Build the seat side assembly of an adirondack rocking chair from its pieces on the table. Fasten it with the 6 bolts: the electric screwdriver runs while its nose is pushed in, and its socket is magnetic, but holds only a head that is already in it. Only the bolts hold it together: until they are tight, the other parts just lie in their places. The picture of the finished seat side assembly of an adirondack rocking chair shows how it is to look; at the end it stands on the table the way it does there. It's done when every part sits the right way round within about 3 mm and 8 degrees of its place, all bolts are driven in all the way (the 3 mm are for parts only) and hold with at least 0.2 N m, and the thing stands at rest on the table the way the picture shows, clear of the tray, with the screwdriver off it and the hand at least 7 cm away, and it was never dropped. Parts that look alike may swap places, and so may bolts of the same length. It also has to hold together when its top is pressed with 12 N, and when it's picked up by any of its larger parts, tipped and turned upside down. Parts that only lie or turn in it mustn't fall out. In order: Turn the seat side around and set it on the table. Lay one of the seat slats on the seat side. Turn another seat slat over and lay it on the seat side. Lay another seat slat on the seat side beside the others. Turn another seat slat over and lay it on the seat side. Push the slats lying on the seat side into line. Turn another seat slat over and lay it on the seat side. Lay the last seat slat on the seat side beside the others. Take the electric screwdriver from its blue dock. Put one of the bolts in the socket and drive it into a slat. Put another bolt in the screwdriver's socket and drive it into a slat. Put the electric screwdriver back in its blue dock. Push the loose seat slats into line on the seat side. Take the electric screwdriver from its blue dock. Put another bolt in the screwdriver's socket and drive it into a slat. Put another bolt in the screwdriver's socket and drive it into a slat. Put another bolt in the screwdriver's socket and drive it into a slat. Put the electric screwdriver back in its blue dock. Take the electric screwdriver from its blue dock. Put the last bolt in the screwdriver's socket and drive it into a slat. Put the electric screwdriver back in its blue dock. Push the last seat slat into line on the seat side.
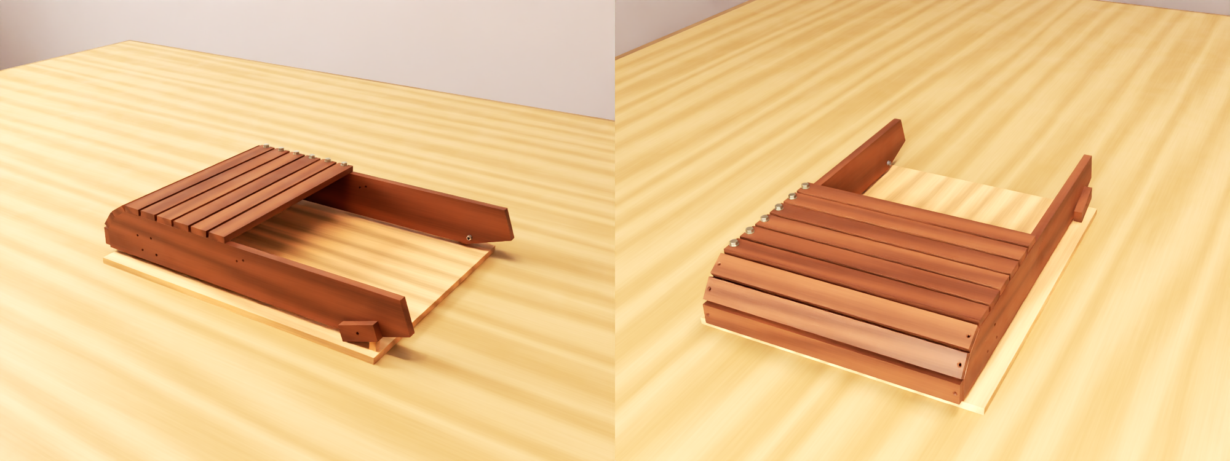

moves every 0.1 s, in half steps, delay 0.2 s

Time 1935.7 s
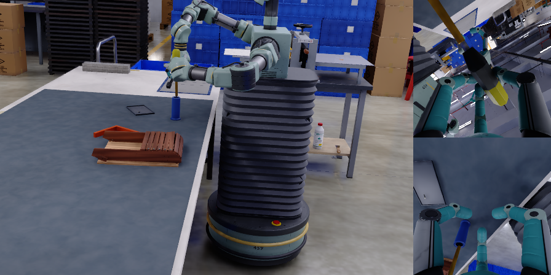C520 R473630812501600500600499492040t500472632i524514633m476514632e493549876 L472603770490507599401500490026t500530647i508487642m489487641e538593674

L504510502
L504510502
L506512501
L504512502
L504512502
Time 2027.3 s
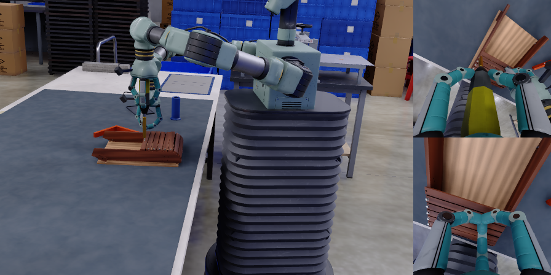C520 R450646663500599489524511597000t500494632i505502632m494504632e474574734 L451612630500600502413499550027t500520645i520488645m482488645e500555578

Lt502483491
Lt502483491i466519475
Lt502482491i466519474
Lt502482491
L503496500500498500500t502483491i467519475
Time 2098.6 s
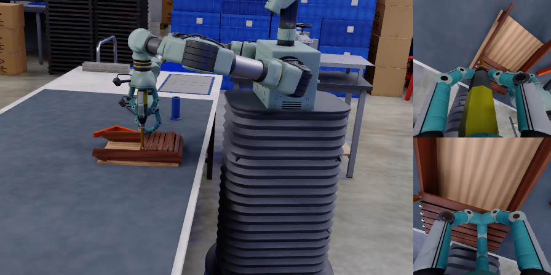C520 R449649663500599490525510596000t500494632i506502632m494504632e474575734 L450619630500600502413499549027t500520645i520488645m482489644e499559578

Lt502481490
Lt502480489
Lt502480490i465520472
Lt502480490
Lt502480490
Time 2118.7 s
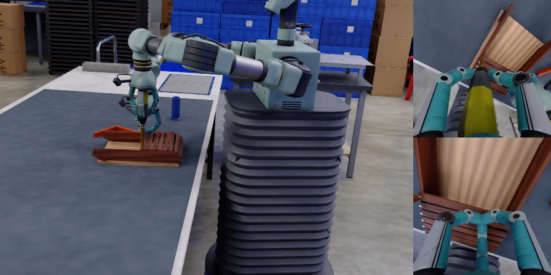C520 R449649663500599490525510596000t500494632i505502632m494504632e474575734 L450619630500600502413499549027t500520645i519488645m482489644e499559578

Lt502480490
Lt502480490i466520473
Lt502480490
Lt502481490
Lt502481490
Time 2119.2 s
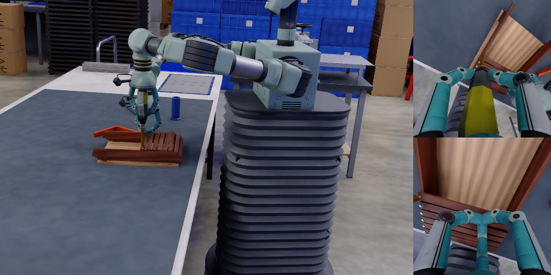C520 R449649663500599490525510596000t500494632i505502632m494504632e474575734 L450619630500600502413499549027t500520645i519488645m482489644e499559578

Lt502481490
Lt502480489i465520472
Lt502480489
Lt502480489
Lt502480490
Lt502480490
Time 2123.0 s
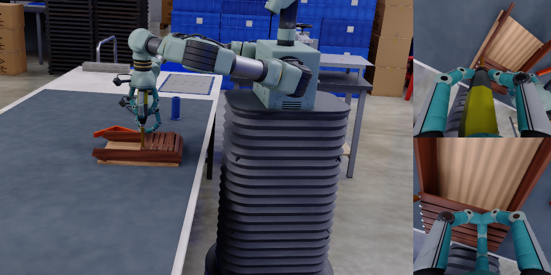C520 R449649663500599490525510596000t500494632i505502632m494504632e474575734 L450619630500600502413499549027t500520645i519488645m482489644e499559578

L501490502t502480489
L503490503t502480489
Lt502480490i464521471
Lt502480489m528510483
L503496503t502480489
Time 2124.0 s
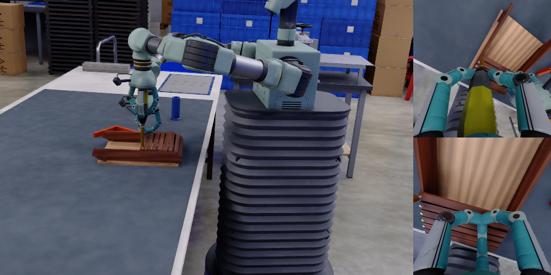C520 R449649663500599490525510596000t500494632i505502632m494504632e474575734 L450619630500600502413499549027t500520644i519488645m482489644e499559578

Lt502480489
Lt502480489
Lt502480489
Lt502480489
Lt502480489
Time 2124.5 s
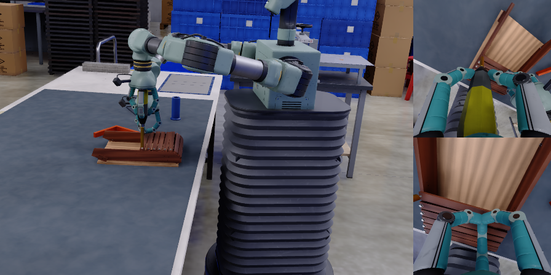C520 R449649663500599490525510596000t500494632i505502632m494504632e474575734 L450619630500600502413499549027t500520644i519488645m482488644e499559578

Lt502480489
Lt502480489
Lt502480489
Lt502480489
Lt502480489
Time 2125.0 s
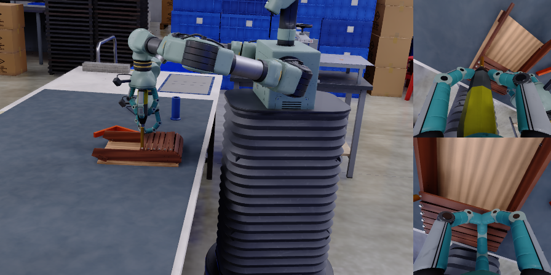C520 R449649663500599490525510596000t500494632i505502632m494504632e474575734 L450619630500600502413499549027t500520644i519488645m482488644e499559578

Lt502480489
Lt502480489
Lt502480489
Lt502480489
Lt502480489
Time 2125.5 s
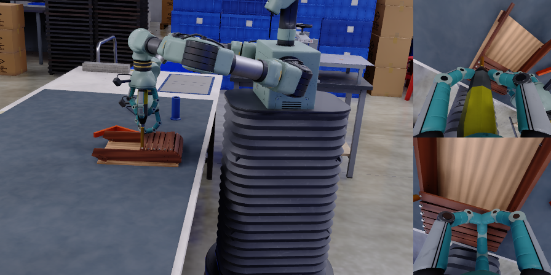C520 R449649663500599490525510596000t500494632i505502632m494504632e474575734 L450619630500600502413499549027t500520644i519488645m482488644e499559578

Lt502480489
Lt502480489
Lt502480489
Lt502480489
Lt502480489
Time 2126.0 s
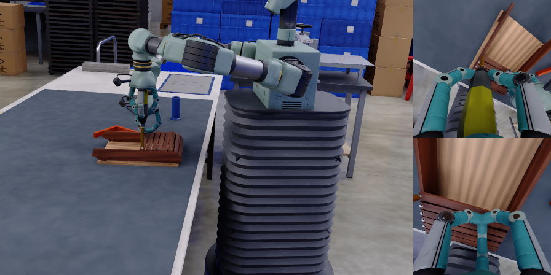C520 R449649663500599490525510596000t500494632i505502632m494504632e474575734 L450619630500600502413499549027t500520644i519488645m482488644e499559578

Lt502480489
Lt502480489
Lt502480489
Lt502480489
Lt502480489
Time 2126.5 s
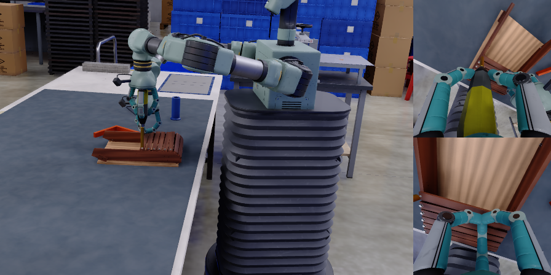C520 R449649663500599490525510596000t500494632i505502632m494504632e474575734 L450619630500600502413499549027t500520644i519488645m482488644e499559578

Lt502480489m528511483
Lt502480489
Lt502480489
Lt502480490
Lt502480490
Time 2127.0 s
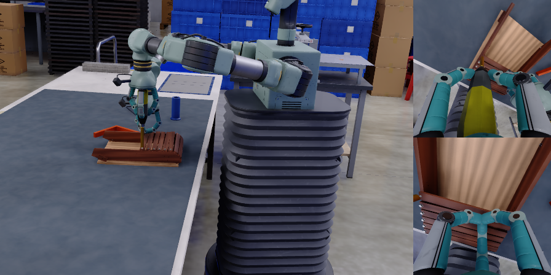C520 R449649663500599490525510596000t500494632i505502632m494504632e474575734 L450619630500600502413499549027t500520644i519488645m482489644e499559578

Lt502480489
Lt502480490i465520472
Lt502480490
Lt502480490
Lt502480490
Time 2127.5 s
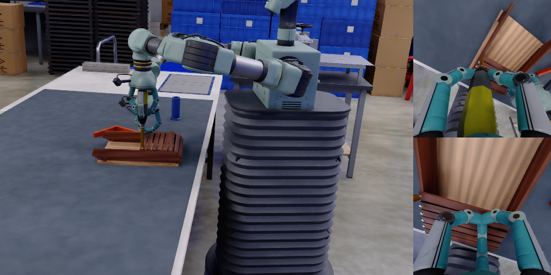C520 R449649663500599490525510596000t500494632i506502632m494504632e474575734 L450619630500600502413499549027t500520645i519488645m482489644e499559578

Lt502480490m527510484
Lt502481490
Lt502481490
Lt502481490
Lt502480490
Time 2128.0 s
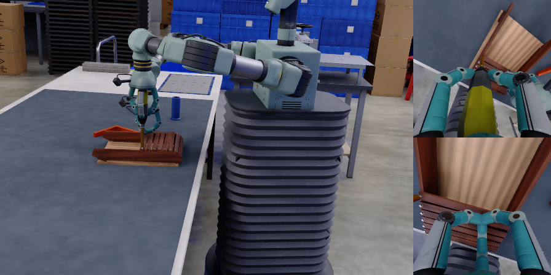C520 R449649663500599490525510596000t500494632i505502632m494504632e474575734 L450619630500600502413499549027t500520645i519488645m482489644e499559578

Lt502480490
Lt502480490
Lt502481490
Lt502481490
Lt502481490
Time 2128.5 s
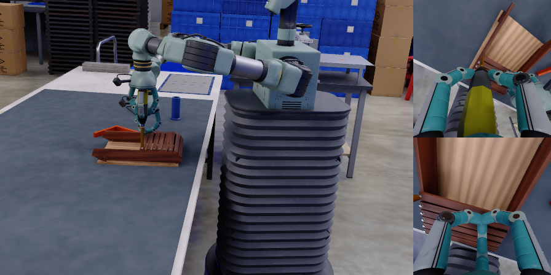C520 R449649663500599490525510596000t500494632i505502632m494504632e474575734 L450619630500600502413499549027t500520645i519488645m482489644e499559578

Lt502480490
Lt502480490i465521471
Lt502480490
Lt502481490i465520472
Lt502481490
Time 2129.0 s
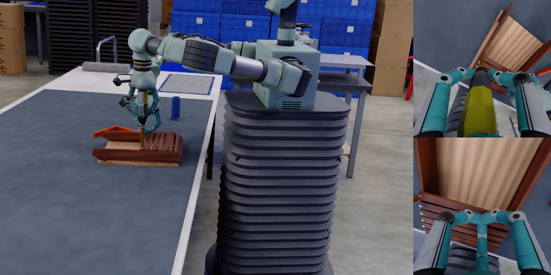C520 R449649663500599490525510596000t500494632i505502632m494504632e474575734 L450619630500600502413499549027t500520645i519488645m482489644e499559578

Lt502481490
Lt502480490
Lt502480490
Lt502480490
Lt502481490
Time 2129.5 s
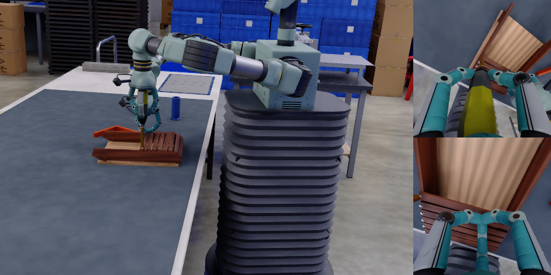C520 R449649663500599490525510596000t500494632i506502632m494504632e474575734 L450619630500600502413499549027t500520645i519488645m482489644e499559578

Lt502481490
Lt502481490
L503494503t502481490
L504492502t502480490
L504490502t502480490i465521471
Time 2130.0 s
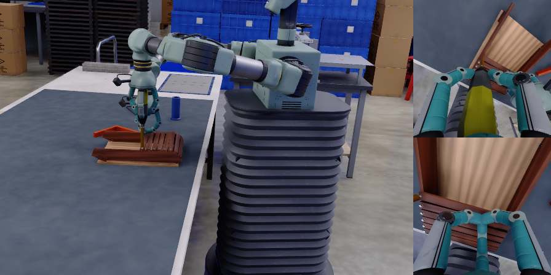C520 R449649663500599490525510596000t500494632i505502632m494504632e474575734 L450619630500600502413499549027t500520645i519488645m482489644e499559578

Lt502480490
Lt502481490i465520472
L503494500t502481490
L503496500t502481490
L503498500t502481490
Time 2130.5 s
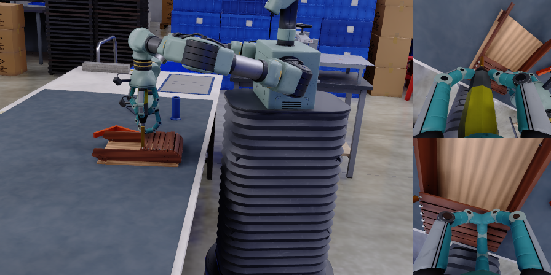C520 R449649663500599490525510596000t500494632i505502632m494504632e474575734 L450619630500600502413499549027t500520645i519488645m482489644e499558578

Lt502481490
L501498502t502481490
L501498502t502481490
Lt502480490i465521471
Lt502480490
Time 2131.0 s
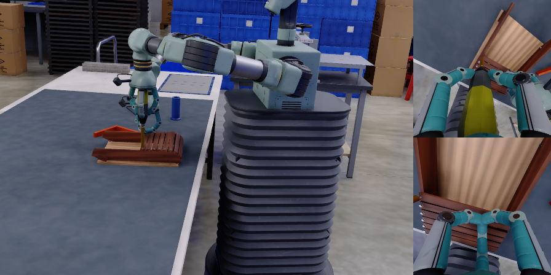C520 R449649663500599490525510596000t500494632i505502632m494504632e474575734 L450619630500600502413499549027t500520645i519488645m482489644e499559578

Lt502481490i465520472
Lt502481490
Lt502481490
Lt502481490
Lt502480490
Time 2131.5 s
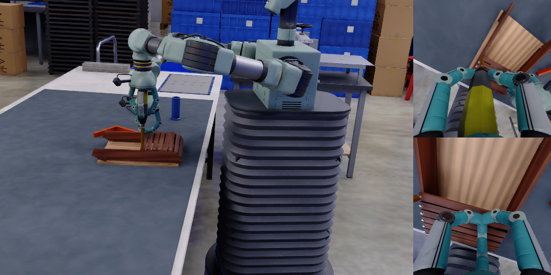C520 R449649663500599490525510596000t500494632i505502632m494504632e474575734 L450619630500600502413499549027t500520645i519488645m482489644e499559578

Lt502480490
Lt502481490
Lt502481490
Lt502481490
Lt502481490
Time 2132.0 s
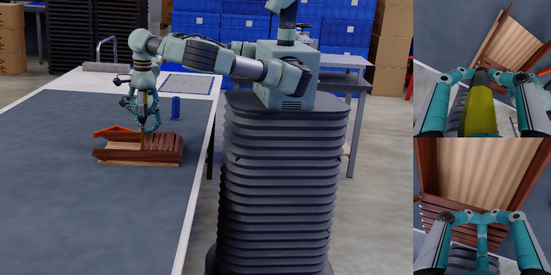C520 R449649663500599490525510596000t500494632i505502632m494504632e474575734 L450619630500600502413499549027t500520645i519488645m482489644e499559578

Lt502481490
Lt502480490
Lt502480490
Lt502480490
Lt502481490
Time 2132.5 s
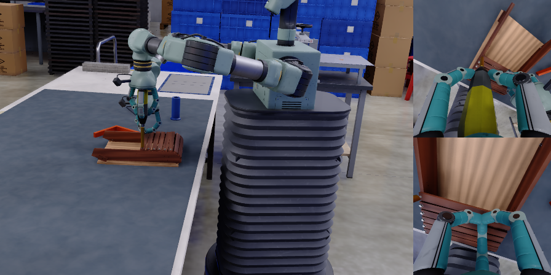C520 R449649663500599490525510596000t500494632i505502632m494504632e474575734 L450619630500600502413499549027t500520645i519488645m482489644e499559578

Lt502481490
Lt502481490
Lt502481490
Lt502481490
Lt502480490
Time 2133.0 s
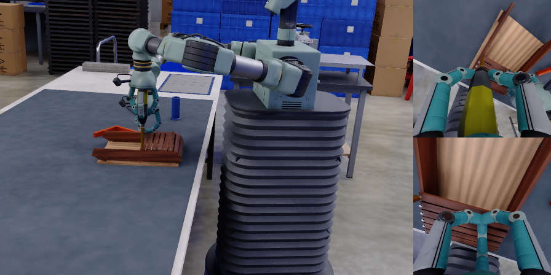C520 R449649663500599490525510596000t500494632i505502632m494504632e474575734 L450619630500600502413499549027t500520645i519488645m482489644e499559578

Lt502480490
Lt502480490
Lt502481490
Lt502481490
Lt502481490
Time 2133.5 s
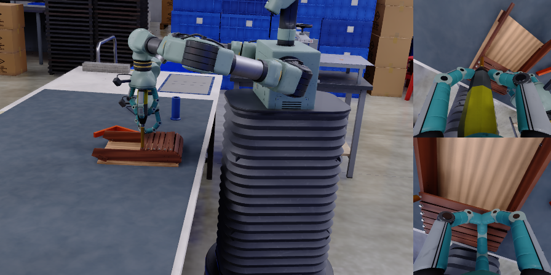C520 R449649663500599490525510596000t500494632i505502632m494504632e474575734 L450619630500600502413499549027t500520645i519488645m482489644e499559578

Lt502481490
Lt502480490
Lt502480490
Lt502481490
Lt502481490
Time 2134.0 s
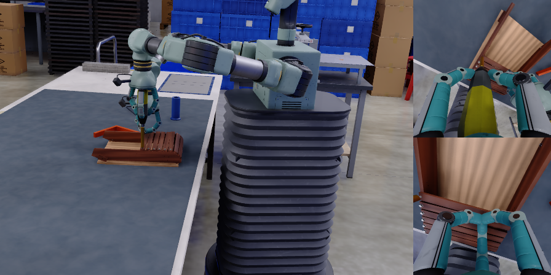C520 R449649663500599490525510596000t500494632i505502632m494504632e474575734 L450619630500600502413499549027t500520645i519488645m482489644e499559578

Lt502481490
Lt502481490
Lt502480490
Lt502480490i465521472
Lt502480490
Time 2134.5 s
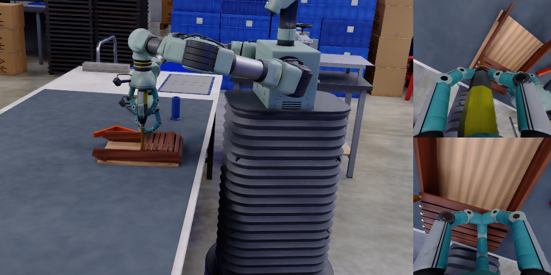C520 R449649663500599490525510596000t500494632i505502632m494504632e474575734 L450619630500600502413499549027t500520645i519488645m482489644e499559578

Lt502481490
Lt502481490i466520473
Lt502481490
Lt502480490i465520472
Lt502480490i465521471
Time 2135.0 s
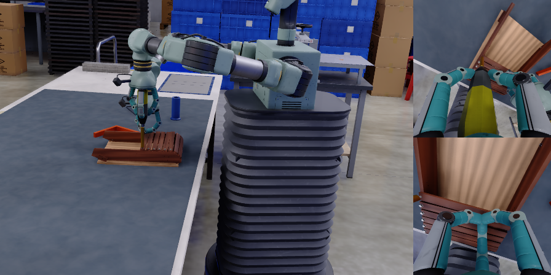C520 R449649663500599490525510596000t500494632i505502632m494504632e474575734 L450619630500600502413499549027t500520645i520488645m482489644e499559578

Lt502480490i465520472
Lt502481490
Lt502481490i466520473
Lt502481490
Lt502480490i465521472
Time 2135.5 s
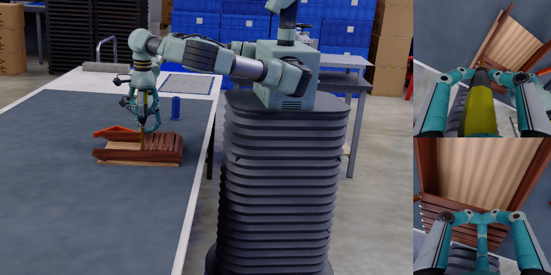C520 R449649663500599490525510596000t500494632i505502632m494504632e474575734 L450619630500600502413499549027t500520645i519488645m482489644e499559578

Lt502480490i465521471
Lt502480490i465520472
Lt502480490i466520473
Lt502481490
Lt502481490
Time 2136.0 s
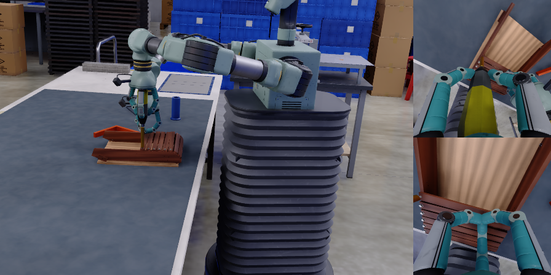C520 R449649663500599490525510596000t500494632i505502632m494504632e474575734 L450619630500600502413499549027t500520645i519488645m482489644e499559578

Lt502481490i465520472
Lt502480490
Lt502480490
Lt502480490
L503494500t502481490
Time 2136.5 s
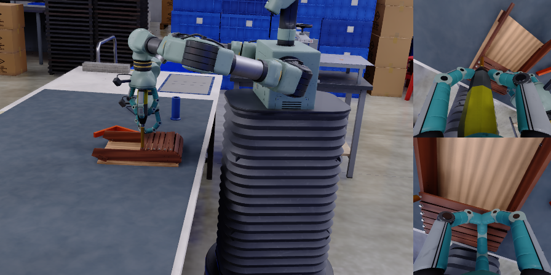C520 R449649663500599490525510596000t500494632i505502632m494504632e474575734 L450619630500600502413499549027t500520645i519488645m482489644e499559578

L503492500t502481490
L504490499t502481490
Lt502481490
Lt502480490i465521471
Lt502480490
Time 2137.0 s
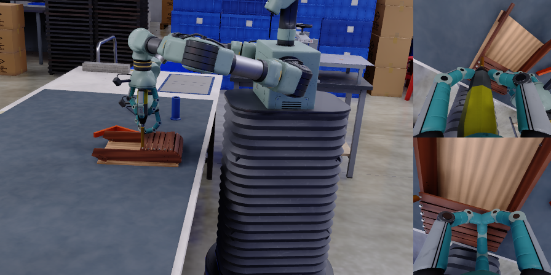C520 R449649663500599490525510596000t500494632i505502632m494504632e474575734 L450619630500600502413499549027t500520645i519488645m482489644e499559578

Lt502480490
Lt502480490i465520472
L504496502t502481490
L503498500t502481490
Lt502481490
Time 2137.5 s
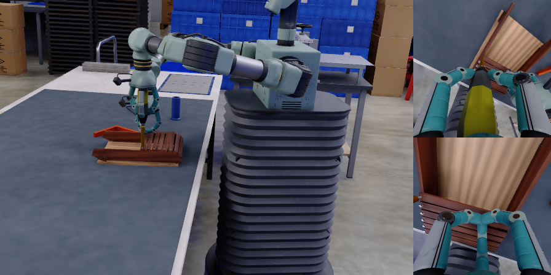C520 R449649663500599490525510596000t500494632i505502632m494504632e474575734 L450619630500600502413499549027t500520645i519488645m482489644e499558578

L501498502t502481490
Lt502480490i465521471
Lt502480490
Lt502480490
Lt502480490i465520472
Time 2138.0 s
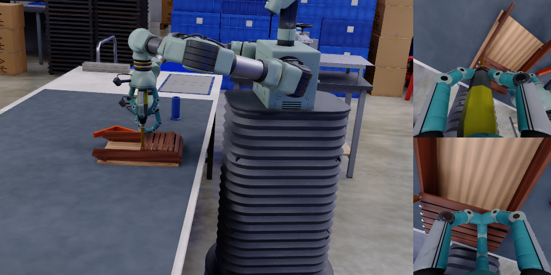C520 R449649663500599490525510596000t500494632i505502632m494504632e474575734 L450619630500600502413499549027t500520645i519488645m482489644e499559578

Lt502481490
Lt502481490
Lt502481490
Lt502481490
Lt502480490
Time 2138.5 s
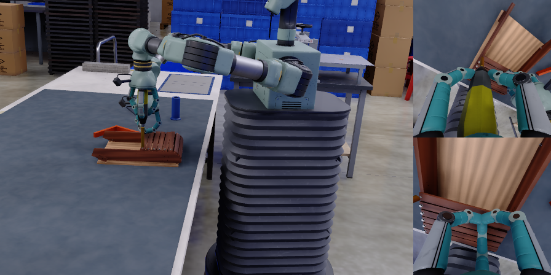C520 R449649663500599490525510596000t500494632i505502632m494504632e474575734 L450619630500600502413499549027t500520645i519488645m482489644e499559578

Lt502480490
Lt502480490
Lt502481490
Lt502481490
Lt502481490
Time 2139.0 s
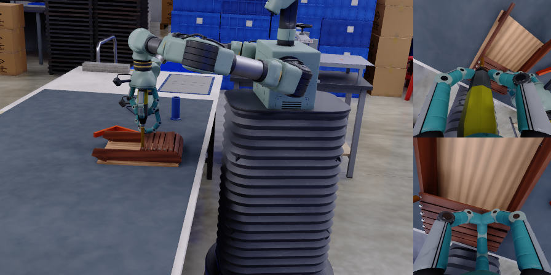C520 R449649663500599490525510596000t500494632i505502632m494504632e474575734 L450619630500600502413499549027t500520645i519488645m482489644e499559578

Lt502481490
Lt502480490
Lt502480490
Lt502480490
Lt502481490
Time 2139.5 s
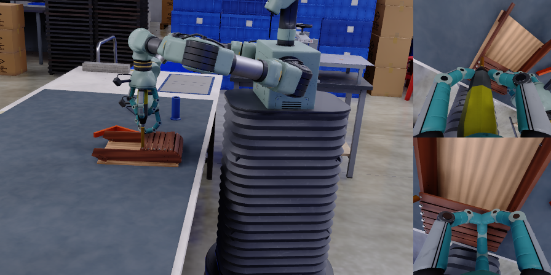C520 R449649663500599490525510596000t500494632i505502632m494504632e474575734 L450619630500600502413499549027t500520645i519488645m482489644e499559578

Lt502481490
Lt502481490
Lt502481490
Lt502480490
Lt502480490
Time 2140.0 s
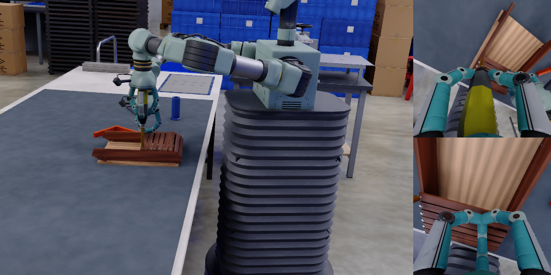C520 R449649663500599490525510596000t500494632i505502632m494504632e474575734 L450619630500600502413499549027t500520645i519488645m482489644e499559578

Lt502480490
Lt502481490
Lt502481490
Lt502481490
Lt502481490
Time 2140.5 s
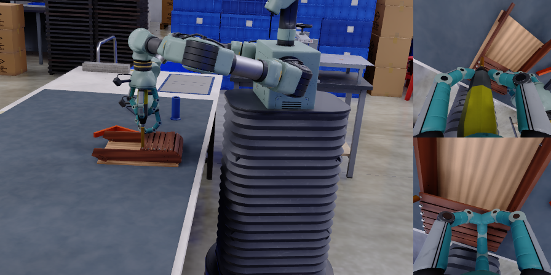C520 R449649663500599490525510596000t500494632i505502632m494504632e474575734 L450619630500600502413499549027t500520645i519488645m482489644e499559578

Lt502480490
Lt502480490
Lt502480490
Lt502481490
Lt502481490
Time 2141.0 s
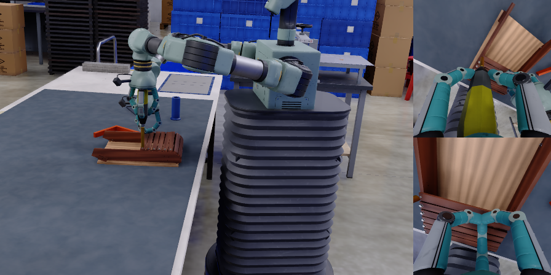C520 R449649663500599490525510596000t500494632i505502632m494504632e474575734 L450619630500600502413499549027t500520645i519488645m482489644e499559578

Lt502481490
Lt502480490
Lt502480490
Lt502480490
Lt502481490
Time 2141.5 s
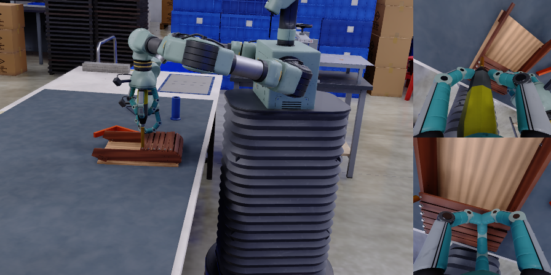C520 R449649663500599490525510596000t500494632i505502632m494504632e474575734 L450619630500600502413499549027t500520645i519488645m482489644e499559578

Lt502481490
Lt502481490
Lt502481490
Lt502480490
Lt502480490
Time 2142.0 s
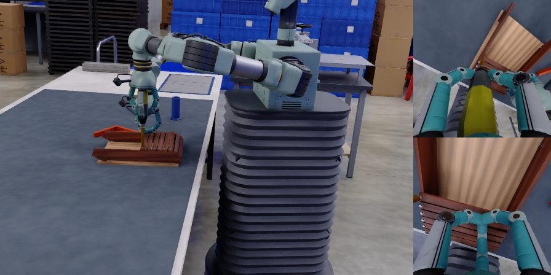C520 R449649663500599490525510596000t500494632i505502632m494504632e474575734 L450619630500600502413499549027t500520645i519488645m482489644e499559578

Lt502480490
Lt502481490
Lt502481490
Lt502481490
Lt502480490
